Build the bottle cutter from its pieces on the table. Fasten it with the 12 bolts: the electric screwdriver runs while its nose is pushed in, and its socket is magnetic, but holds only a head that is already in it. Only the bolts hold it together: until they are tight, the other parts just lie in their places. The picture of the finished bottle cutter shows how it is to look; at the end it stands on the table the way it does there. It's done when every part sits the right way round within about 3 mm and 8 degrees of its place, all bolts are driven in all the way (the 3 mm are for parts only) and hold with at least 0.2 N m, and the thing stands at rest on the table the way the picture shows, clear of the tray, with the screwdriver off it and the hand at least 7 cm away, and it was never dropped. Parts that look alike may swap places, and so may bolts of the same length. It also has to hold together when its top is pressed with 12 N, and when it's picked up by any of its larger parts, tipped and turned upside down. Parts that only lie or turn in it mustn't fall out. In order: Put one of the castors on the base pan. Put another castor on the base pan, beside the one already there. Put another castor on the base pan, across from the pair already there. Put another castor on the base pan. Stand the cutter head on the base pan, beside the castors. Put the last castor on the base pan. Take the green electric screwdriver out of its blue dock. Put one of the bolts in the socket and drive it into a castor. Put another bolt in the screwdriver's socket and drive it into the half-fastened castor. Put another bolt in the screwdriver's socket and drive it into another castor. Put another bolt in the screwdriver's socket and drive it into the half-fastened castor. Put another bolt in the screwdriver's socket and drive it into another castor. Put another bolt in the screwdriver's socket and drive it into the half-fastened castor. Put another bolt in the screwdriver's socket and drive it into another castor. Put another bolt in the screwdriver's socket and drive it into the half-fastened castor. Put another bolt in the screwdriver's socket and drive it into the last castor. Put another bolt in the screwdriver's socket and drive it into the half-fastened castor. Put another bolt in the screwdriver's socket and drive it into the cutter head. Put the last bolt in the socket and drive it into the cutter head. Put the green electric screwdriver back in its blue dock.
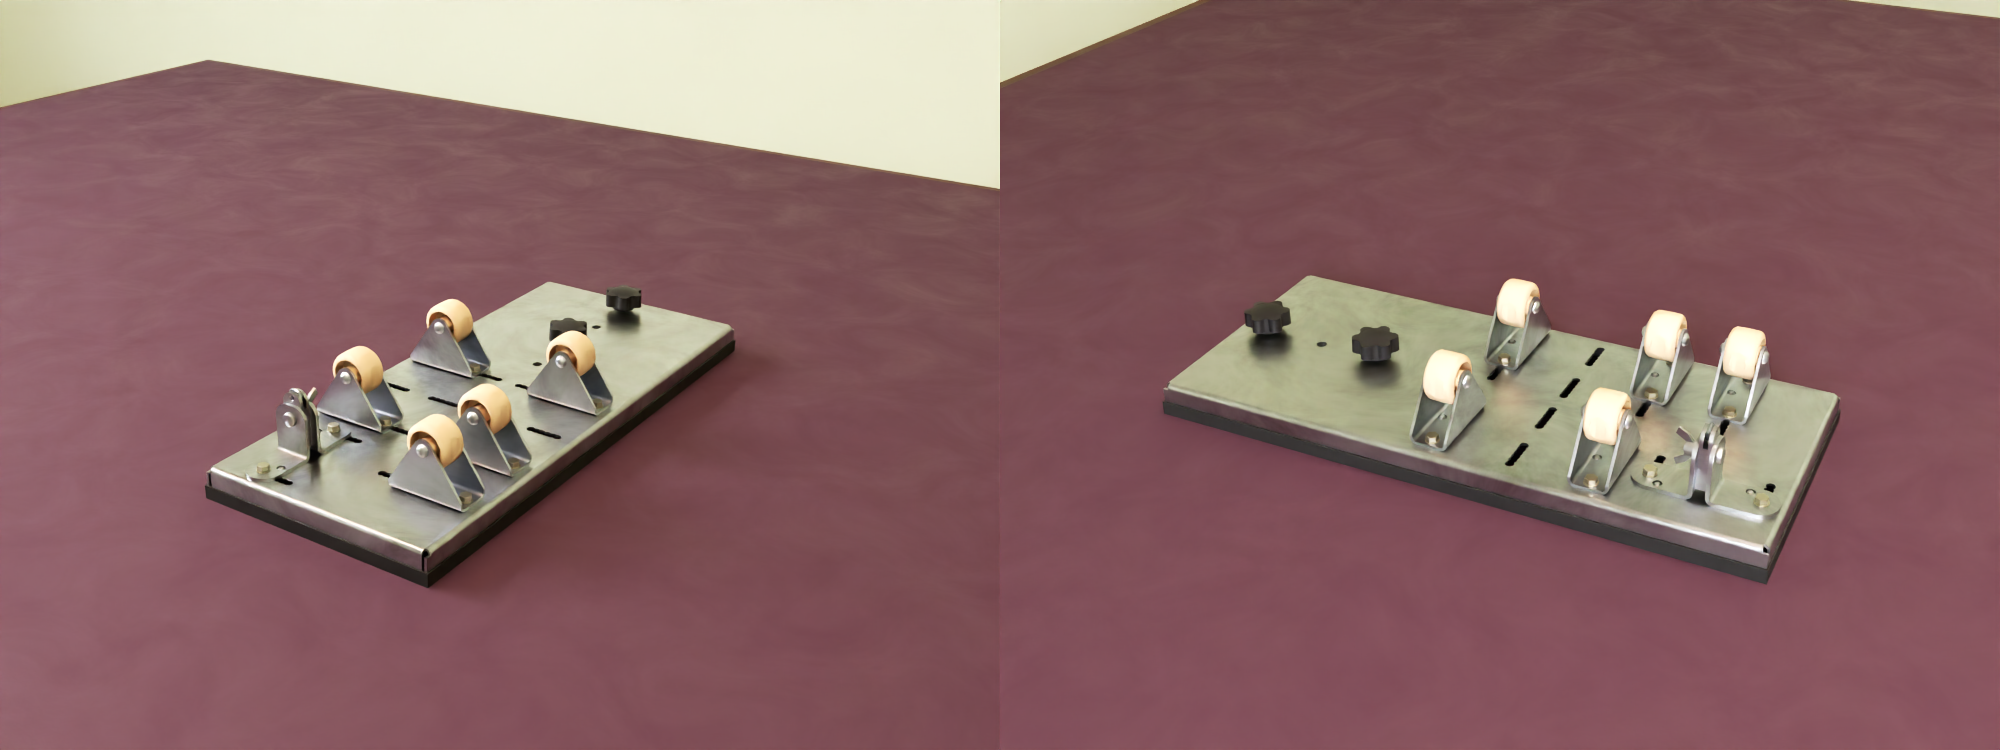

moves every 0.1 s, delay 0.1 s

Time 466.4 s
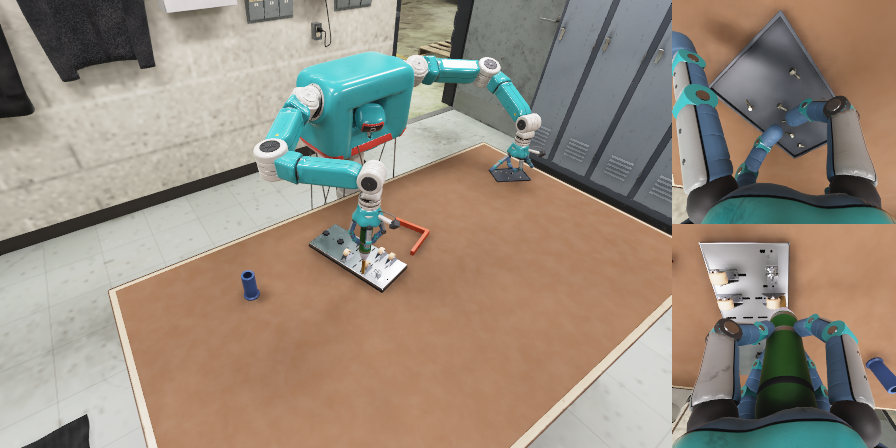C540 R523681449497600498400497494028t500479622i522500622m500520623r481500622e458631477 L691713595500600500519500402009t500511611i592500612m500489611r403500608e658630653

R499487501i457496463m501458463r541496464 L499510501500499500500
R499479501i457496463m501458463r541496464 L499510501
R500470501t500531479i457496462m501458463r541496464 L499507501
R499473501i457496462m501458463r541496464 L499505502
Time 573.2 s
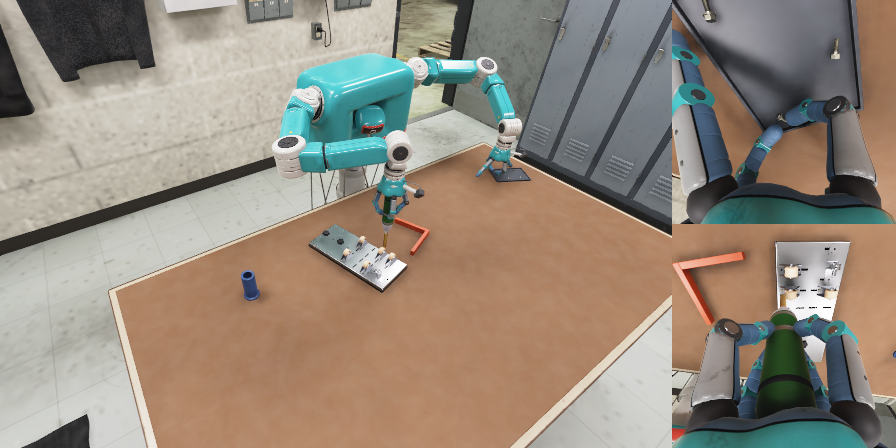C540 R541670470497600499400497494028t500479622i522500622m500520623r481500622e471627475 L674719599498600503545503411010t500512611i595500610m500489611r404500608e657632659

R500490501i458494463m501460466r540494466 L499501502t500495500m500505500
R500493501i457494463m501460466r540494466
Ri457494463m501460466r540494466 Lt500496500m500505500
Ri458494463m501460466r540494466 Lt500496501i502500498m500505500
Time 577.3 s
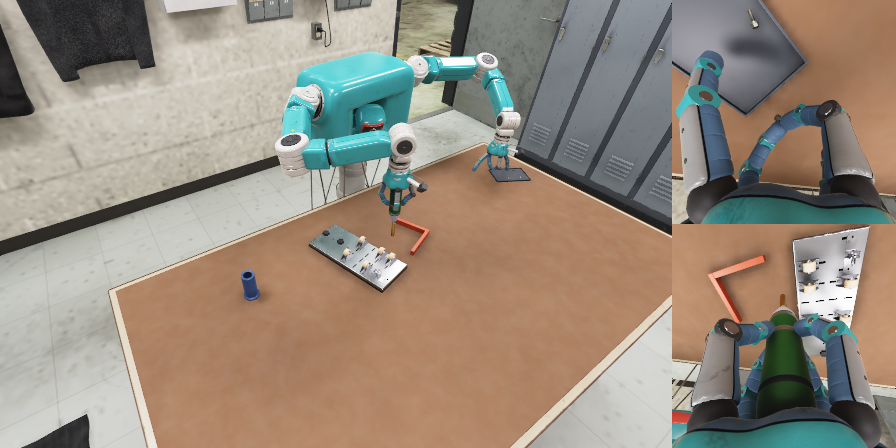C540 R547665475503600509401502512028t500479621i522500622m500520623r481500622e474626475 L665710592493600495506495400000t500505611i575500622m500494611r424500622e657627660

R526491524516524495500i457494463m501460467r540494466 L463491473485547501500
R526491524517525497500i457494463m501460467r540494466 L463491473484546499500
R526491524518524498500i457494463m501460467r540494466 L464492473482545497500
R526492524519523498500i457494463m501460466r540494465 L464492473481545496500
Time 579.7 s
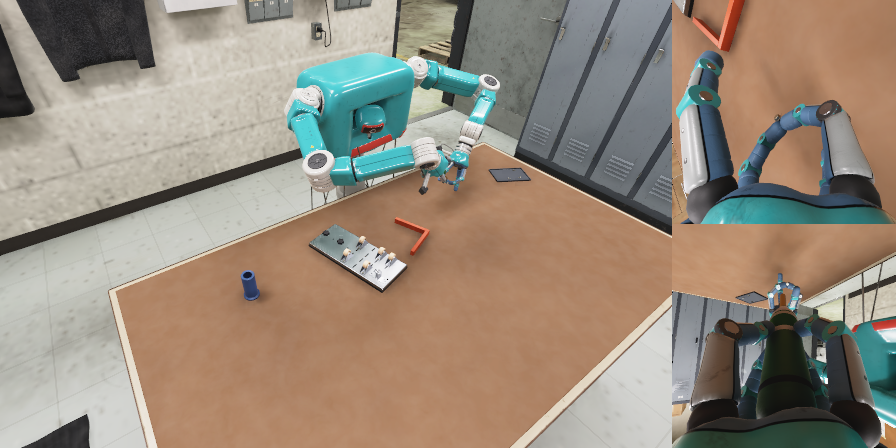C540 R584658508543564564460450576028t500479621i522500622m500520623r481500622e491641479 L609700549462577448431514571000t500505611i575500622m500494611r424500622e657643642

Ri457494463m501460467r540494466
Ri457494463m501460467r540494466
Ri457494463m501460467r540494466
Ri457494463m501460467r540494466
Ri457494463m501460467r540494466
Ri457494463m501460467r540494466
Ri457494463m501460467r540494466
Ri457494463m501460467r540494466
Ri457494463m501460467r540494466
Ri457494463m501460467r540494466
Ri457494463m501460467r540494466 L499497499
R499497500502502502500i457494463m501460467r540494466 L496492493
R499497500503505504500i457494463m501460467r540494466 L493485485
R499498500504507507500i457494463m501460467r540494466 L490480479e501494476
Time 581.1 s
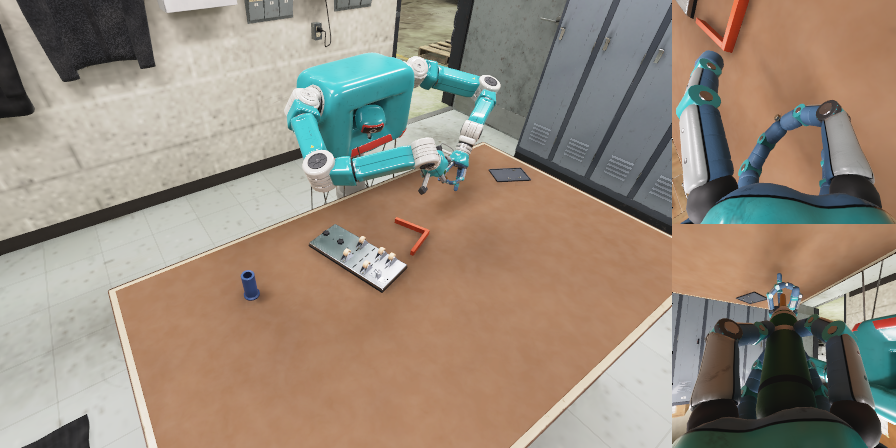C540 R584658508543563565462447576028t500479621i522500622m500520623r481500622e491641479 L608698547462577448431514571000t500505611i575500622m500494611r424500622e657643640

R499498501505508508500i457494463m501460467r540494466 L489478477
R499497501506508507500i457494463m501460467r540494466 L489479479
R499496501505507505500i457494463m501460467r540494466 L491480481
R499498501503504504500i457494463m501460467r540494466 L493486486
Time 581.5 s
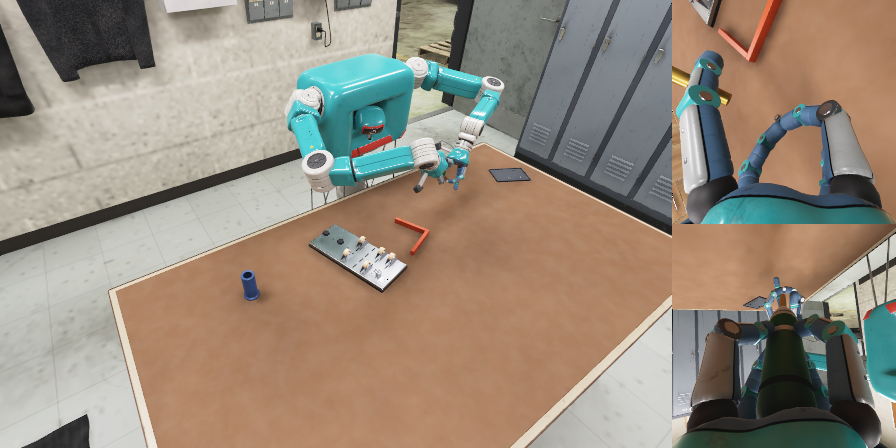C540 R584658508544563564477439576028t500479621i522500622m500520623r481500622e491641479 L604690537462577448431514571000t500505611i575500622m500494611r424500622e657641630

R499498500501502503500i457494463m501460467r540494466 L494490490
R499497500501502501500i457494463m501460467r540494465 L497494495
Ri457494463m501460467r540494465 L498495498
Ri457494463m501460467r540494466
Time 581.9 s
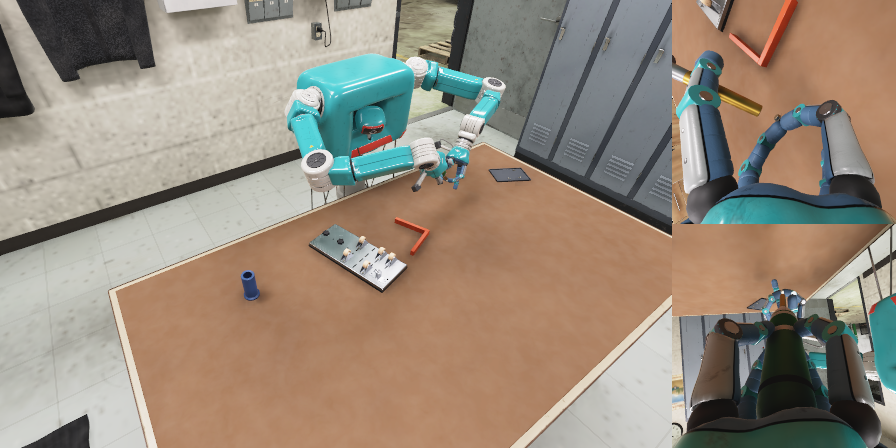C540 R584658508544563564482436575028t500479621i522500622m500520623r481500622e490641478 L602686533462577448431514571000t500505611i575500622m500494611r424500622e656640624

R500498501500500500500i457494463m501460467r540494466
Ri457494463m501460467r540494465
Ri457494463m501460467r540494465
Ri457494463m501460467r540494465
Ri457494463m501460467r540494466
Ri457494463m501460467r540494466
Ri457494463m501460467r540494465
Ri457494463m501460467r540494465
Ri457494463m501460467r540494465
Ri457494463m501460467r540494465
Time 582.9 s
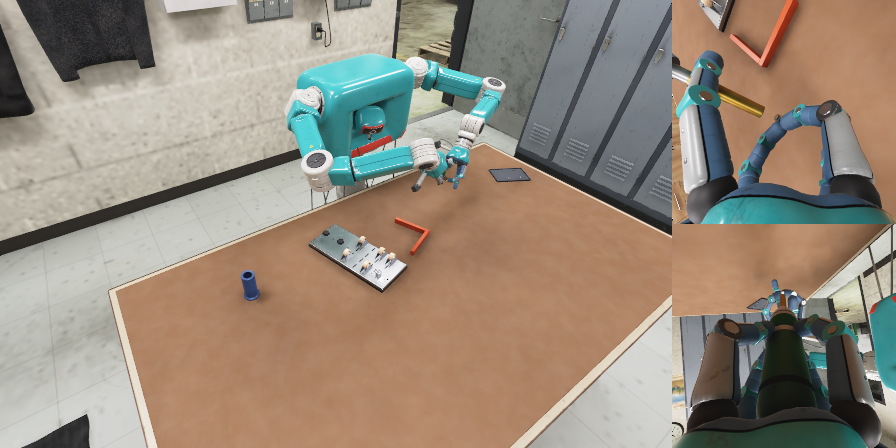C540 R584658508544563564482436575028t500479621i522500622m500520623r481500622e490641478 L602686533462577448431514571000t500505611i575500622m500494611r424500622e656640624

Ri457494463m501460467r540494465 Lm500509494
Ri457494463m501460467r540494465
Ri457494463m501460467r540494465
Ri457494463m501460467r540494465 Lt500493494
Ri457494463m501460467r540494465
Ri457494463m501460467r540494465
Ri457494463m501460467r540494465
Ri457494463m501460467r540494465
Ri457494463m501460467r540494465
Ri457494462m501460467r540494465
Ri457494462m501460467r540494465
Ri457494463m501460467r540494465
Ri457494463m501460467r540494465
Ri457494462m501460467r540494465 L498496499
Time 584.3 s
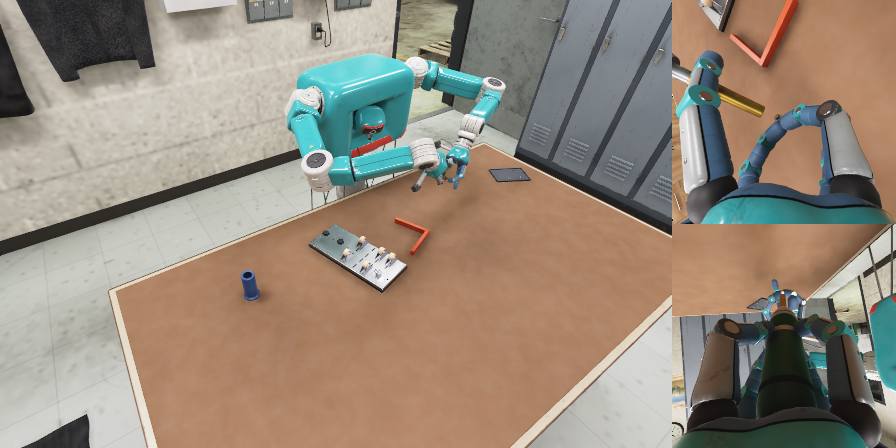C540 R584658508544563564482436575028t500479621i522500622m500520623r481500622e490641478 L602686533462577448431514571000t500505611i575500622m500494611r424500622e656640624

Ri457494462m501460467r540494465 L497493498
Ri457494462m501460467r540494465 L497492497
Ri457494462m501460467r540494465 L497493498
Ri457494462m501460467r540494465
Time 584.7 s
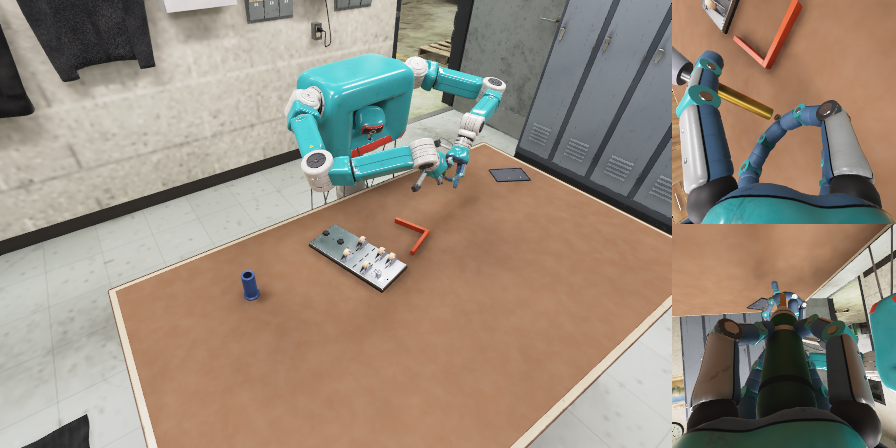C540 R584658508544563564482436575028t500479621i522500622m500520623r481500622e490641478 L601684532462577448431514571000t500505611i575500622m500494611r424500622e656639623

Ri457494462m501460467r540494465 L498497500
Ri457494462m501460467r540494465
Ri457494462m501460467r540494465 L499497500
Ri457494462m501460467r540494465
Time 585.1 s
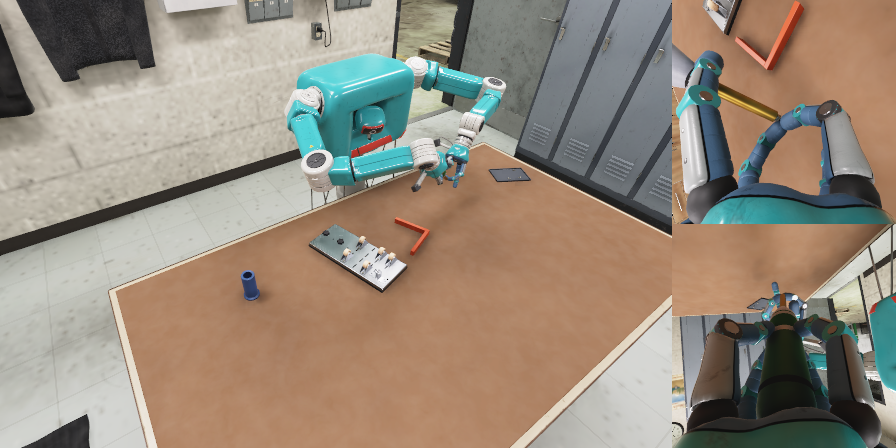C540 R584658508544563564482436575028t500479621i522500622m500520623r481500622e490641478 L601683531462577448431514571000t500505611i575500622m500494611r424500622e656639622

Ri457494462m501460467r540494465 L500498500
Rt500531478i457494462m501460467r540494465 L500499500
Ri457494462m501460467r540494465
Ri457494462m501460467r540494465 L499498500
